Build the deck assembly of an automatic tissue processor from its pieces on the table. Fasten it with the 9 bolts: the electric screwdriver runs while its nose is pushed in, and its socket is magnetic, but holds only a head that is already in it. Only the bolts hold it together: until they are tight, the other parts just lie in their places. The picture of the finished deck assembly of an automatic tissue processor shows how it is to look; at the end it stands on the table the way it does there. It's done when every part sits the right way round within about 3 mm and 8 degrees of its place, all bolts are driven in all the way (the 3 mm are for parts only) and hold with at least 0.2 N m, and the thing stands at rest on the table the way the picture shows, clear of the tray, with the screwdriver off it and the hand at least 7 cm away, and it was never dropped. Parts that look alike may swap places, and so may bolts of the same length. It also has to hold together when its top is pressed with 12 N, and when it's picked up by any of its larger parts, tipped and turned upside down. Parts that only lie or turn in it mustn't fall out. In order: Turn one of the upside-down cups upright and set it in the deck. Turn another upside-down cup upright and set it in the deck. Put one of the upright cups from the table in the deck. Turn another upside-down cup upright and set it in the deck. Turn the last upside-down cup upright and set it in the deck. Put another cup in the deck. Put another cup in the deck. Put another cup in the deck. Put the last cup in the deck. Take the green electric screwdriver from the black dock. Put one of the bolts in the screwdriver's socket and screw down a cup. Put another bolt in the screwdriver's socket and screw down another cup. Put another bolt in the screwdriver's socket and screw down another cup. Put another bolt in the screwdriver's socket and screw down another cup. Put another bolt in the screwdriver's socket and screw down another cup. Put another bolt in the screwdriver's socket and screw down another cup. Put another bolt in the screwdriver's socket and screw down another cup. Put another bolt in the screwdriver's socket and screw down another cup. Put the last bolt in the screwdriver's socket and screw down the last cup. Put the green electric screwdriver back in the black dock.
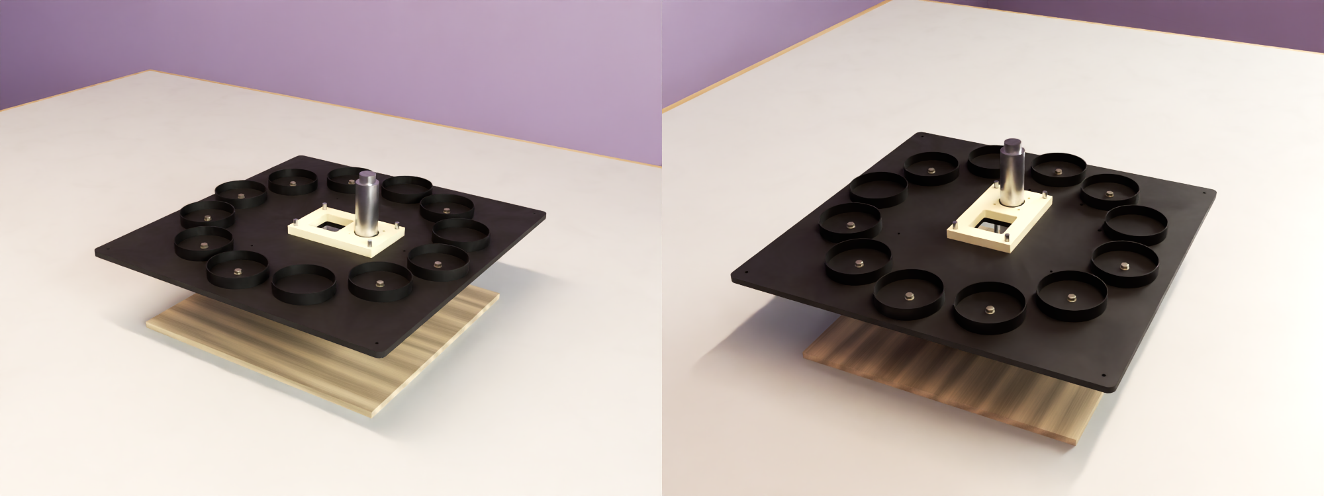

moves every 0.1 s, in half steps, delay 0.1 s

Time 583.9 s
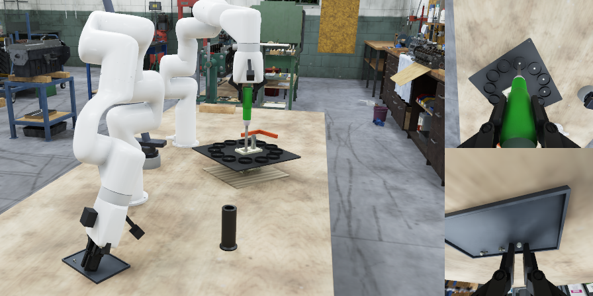C517 R424645479467591476558500418012e436515560 L523572624501600501400501497034e472517717

R500494500501500497500
R499486498505500494497
R494478495510500486500
R494478494514500479500
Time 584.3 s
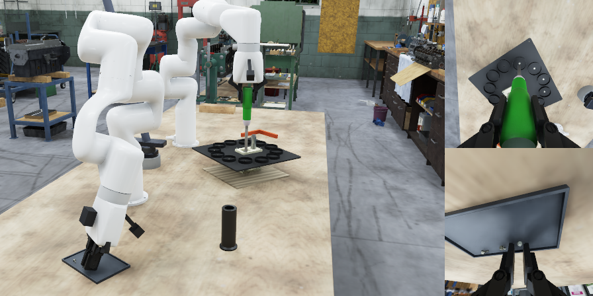C517 R424644480468592478558500418012e434514561 L523572624501600501400501497034e472517717

R492488496514500479500
R497502497513498481500
R498514501
R497514499
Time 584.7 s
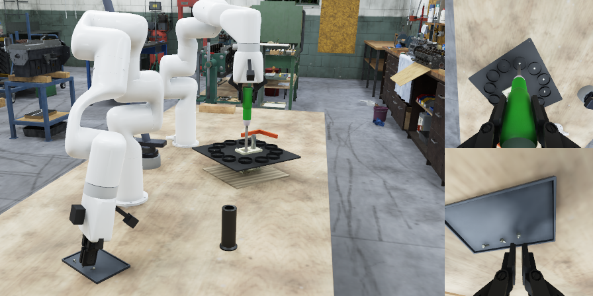C517 R422642479482598488558500419008e431514561 L523572624501600500400501497034e472517717

R503510501499500498500
hold
R500500500
hold
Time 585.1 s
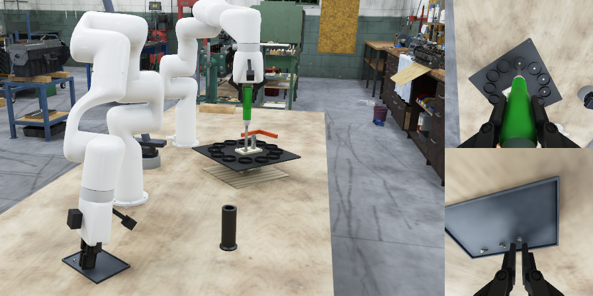C517 R422644479483598488558500418008e431514560 L523572624501600501400501497034e472517717

hold
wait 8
R498502501500506500500
R496504499500514500500
R496506499500516500500
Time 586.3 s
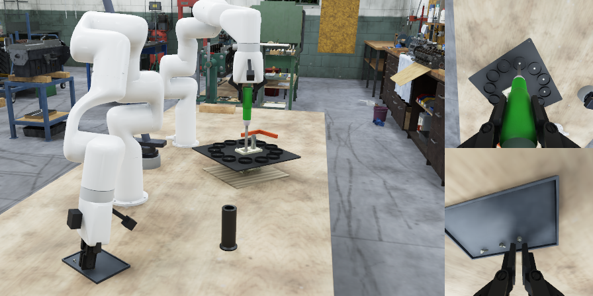C517 R422644479483598488554500416008e431514560 L523572624501600501400501497034e472517717

R497506499501514502500
R498506501
R500506500500502500500
R500506500
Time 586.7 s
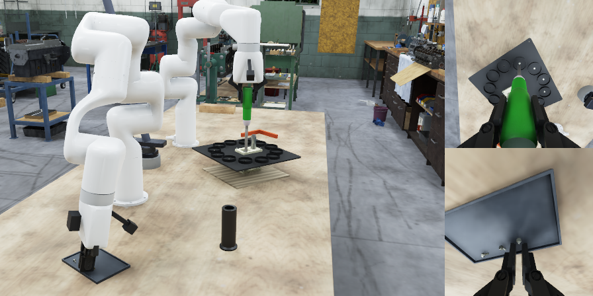C517 R422645478482598490549500413008e432515558 L523572624501600501400501497034e472517717

R502508499
R502506499
R500500500
hold
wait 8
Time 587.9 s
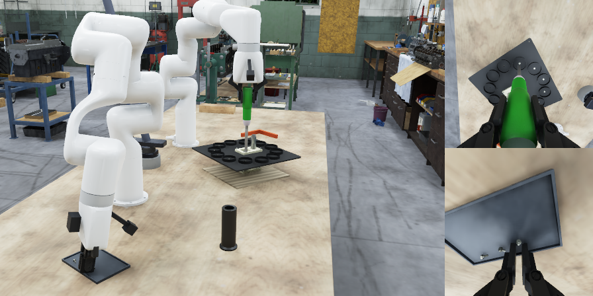C517 R422646478482598490549500413008e433515558 L523572624501600501400501497034e472517717

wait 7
R497498499
hold
R497502499
R500506500
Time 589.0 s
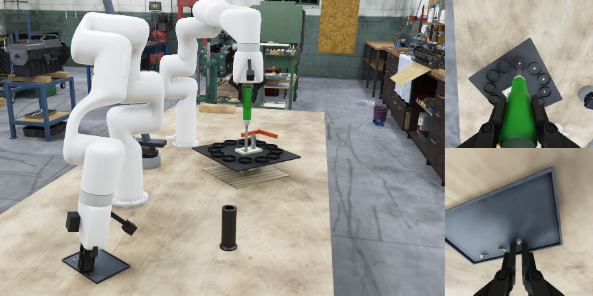C517 R421646478482598490549500413008e432515558 L523572624501600501400501497034e472517717

hold
R500500500
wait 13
R501500502
R501498502
R503500501
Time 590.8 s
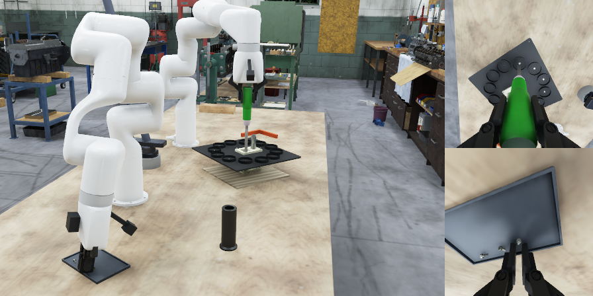C517 R421646478482598490549500413008e432515558 L523572624501600501400501497034e472517717

R502504499
R500506500
R500500500
hold
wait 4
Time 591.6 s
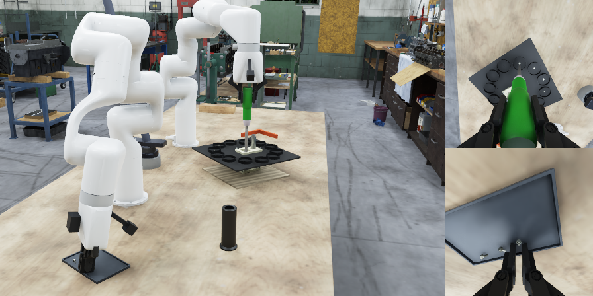C517 R422646478482598490549500413008e432515558 L523572624501600501400501497034e472517717

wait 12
R500498500
R498498501
R498502501
R499508503
hold
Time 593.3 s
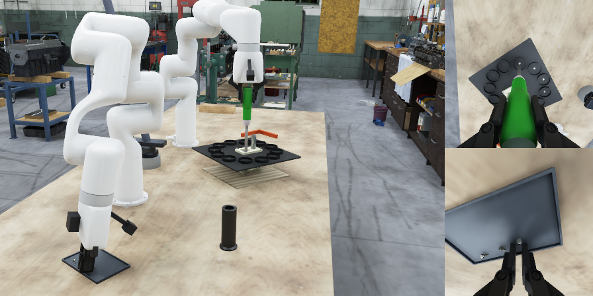C517 R421646478482598490549500413008e432515558 L523572624501600501400501497034e472517717

R500500500
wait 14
R502498499
hold
R503502501
R501506502
hold
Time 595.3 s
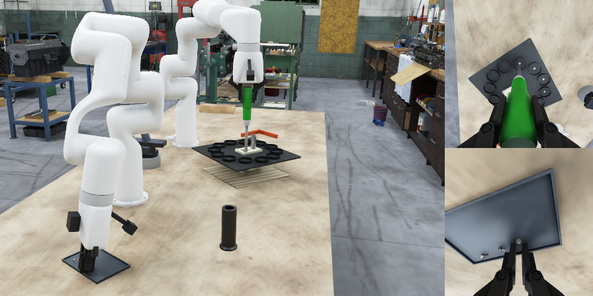C517 R422646478482598490549500413008e433515558 L523572624501600501400501497034e472517717

R500500500
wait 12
R500500500500500500495
R500502500
hold
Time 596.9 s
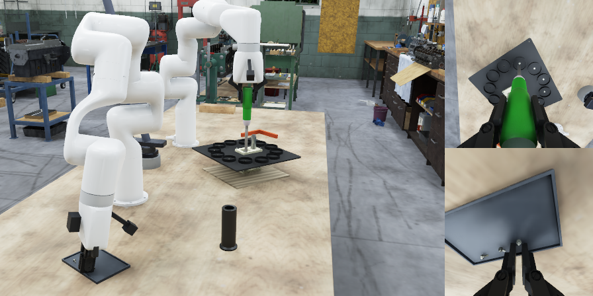C517 R422646478482598490549500413003e433515558 L523572624501600501400501497034e472517717

R500502500500500500494
hold
hold
hold
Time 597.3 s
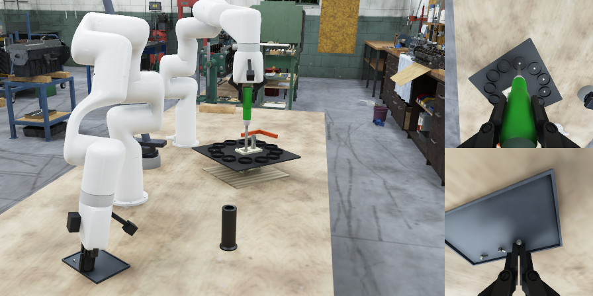C517 R422646478482598490549500413002e433515558 L523572624501600501400501497034e472517717

hold
hold
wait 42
R501496502 L501496502
R501482502 L502490508
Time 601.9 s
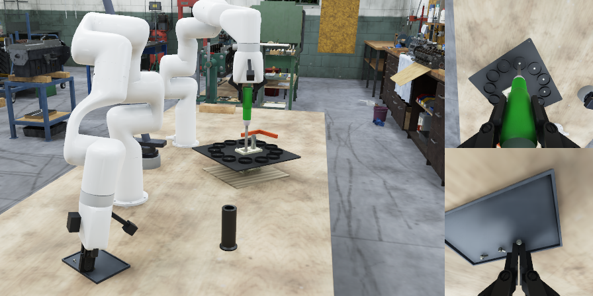C517 R422646478482598490549500413002e432515558 L523572624501600501400501497034e472517717

R509464510 L507480515500498500500
R525448528502500499500 L511470522500496500500
R544446553506498500500 L516464524500494500500
R555444569508494500500 L516460524500494500500
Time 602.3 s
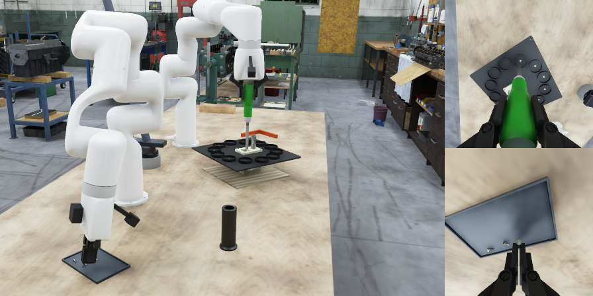C517 R424640481482598490549500413002e430512565 L524569627501600501400501496034e472516719

R562444579515490500500 L518460524500494500500
R563448583520488498500 L515468521500496500500
R567450586524484497500 L514474517500496500500
R567454588528482496500 L508482512
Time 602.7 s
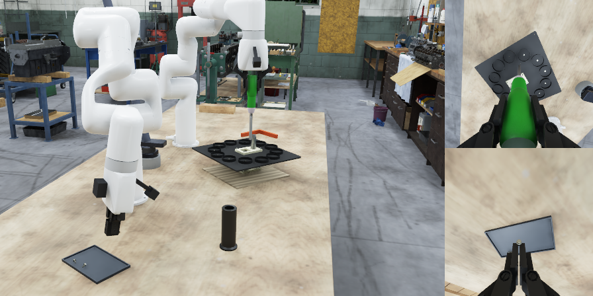C517 R436629496483599497554506416002e422509582 L527562631501600501400501492034e473515721

R567460588532480494500 L505488509
R568466590534480494500
R565476589534480494500
R571478593533478492500
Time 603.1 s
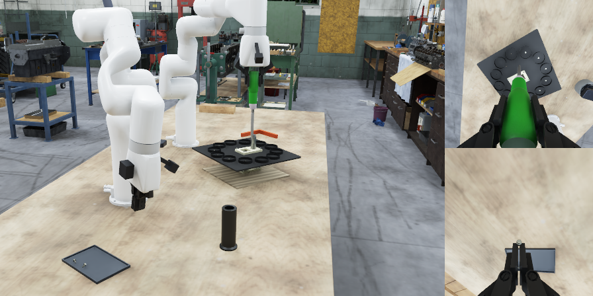C517 R449621514486598514565520427002e416510590 L528559633501600500400501491034e473515721

R573482595532480490500
R573486595532480488500
R572490591531480486500
R572496591531482486500
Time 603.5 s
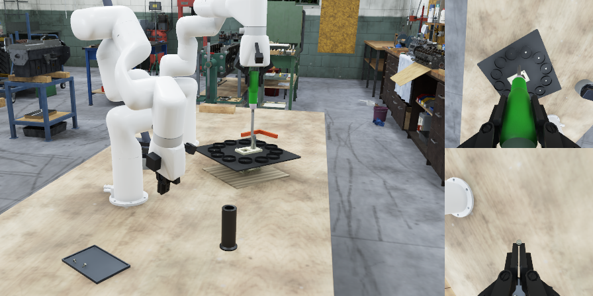C517 R465617536489593534578530445002e415510590 L528559633501600500400501491034e473515721

R572500589529482485500
R571502595531482484500
R570500589530484482500
R570498589530484482500
